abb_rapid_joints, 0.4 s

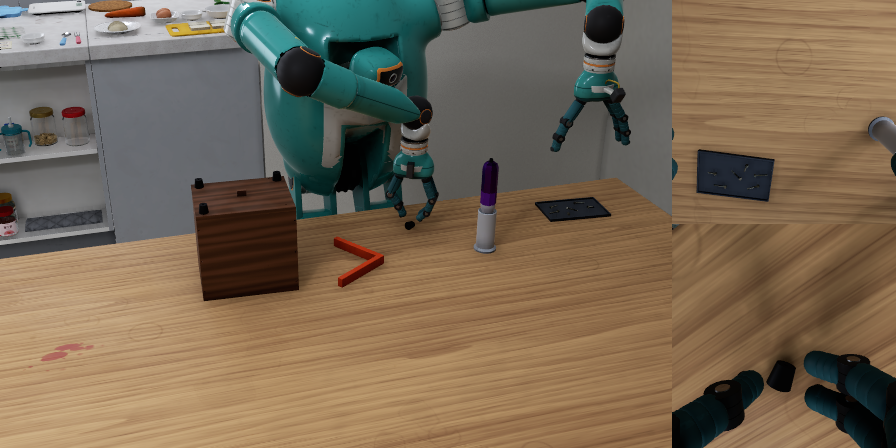R joints 95 17 -100 105 -101 65 -129, 284 62 799, 0 -1 -100, 51 86 -1, 24, tips 0 -21 145, 12 20 146, -12 20 146. L joints 97 79 -86 90 -76 84 -59, 491 361 1012, 0 1 -100, 0 -100 -1, 126, tips 0 75 145, 12 -74 147, -12 -74 147. Torso joints 483. Base. Camera 1937 -558 1650, -86 23 -45, 26 96 -1
T_ROB_R: MoveAbsJ [95.2,16.6,-99.8,104.9,-100.8,65.2,-129.3], vmax, fine, tool0;
T_ROB_R: g_MoveTo 24.1;
T_ROB_R: Set_thumb [0.0,-21.1,145.3];
T_ROB_R: Set_index [11.5,20.1,146.4];
T_ROB_R: Set_middle [-11.5,20.0,146.2];
T_ROB_L: MoveAbsJ [96.7,78.5,-86.4,89.9,-75.9,83.8,-59.5], vmax, fine, tool0;
T_ROB_L: g_MoveTo 126.1;
T_ROB_L: Set_thumb [0.0,75.1,145.4];
T_ROB_L: Set_index [11.5,-74.1,146.5];
T_ROB_L: Set_middle [-11.5,-74.1,146.5];
Set_torso [482.5];
Set_base [0.0,0.0,0.0];

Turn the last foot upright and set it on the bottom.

T_ROB_R: MoveAbsJ [93.5,15.6,-101.2,103.7,-103.0,63.8,-129.4], vmax, fine, tool0;
T_ROB_R: g_MoveTo 19.1;
T_ROB_R: Set_thumb [0.0,-16.1,145.3];
T_ROB_R: Set_index [11.5,16.1,146.3];
T_ROB_R: Set_middle [-11.5,16.0,146.2];
T_ROB_L: MoveAbsJ [96.6,78.6,-86.4,90.0,-75.9,83.7,-59.2], vmax, fine, tool0;
